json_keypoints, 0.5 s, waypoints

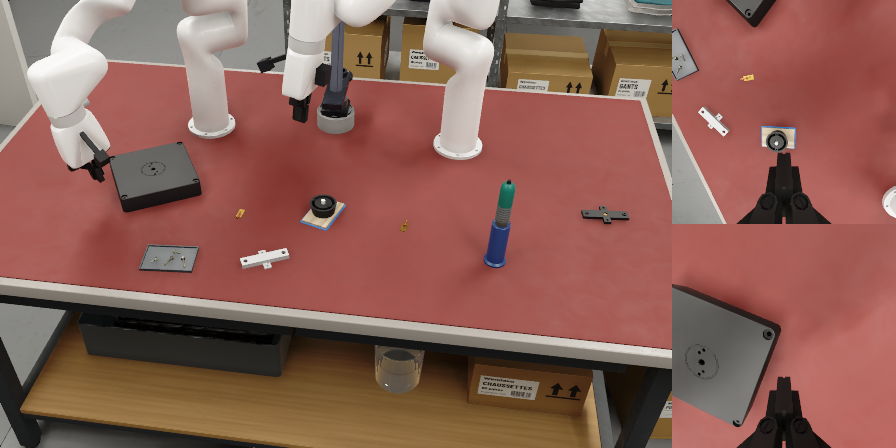R 431 -487 861, -8 15 -98, 77 -61 -16, 0. L 329 -29 1000, 5 -10 -99, -96 28 -8, 0. Camera 1718 254 1869, -76 -11 -64, -15 99 0
{"right": {"points": [441.2, -505.4, 979.2, 423.4, -480.9, 862.7, 438.9, -493.1, 859.5]}, "left": {"points": [322.5, -16.9, 1119.1, 319.5, -25.9, 999.1, 338.6, -31.6, 1000.7]}}

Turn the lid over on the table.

{"right": {"points": [461.0, -507.8, 982.8, 436.6, -483.7, 867.3, 456.4, -484.1, 864.8]}, "left": {"points": [313.5, -105.6, 1061.2, 313.7, -126.6, 942.7, 333.4, -121.2, 943.5]}}
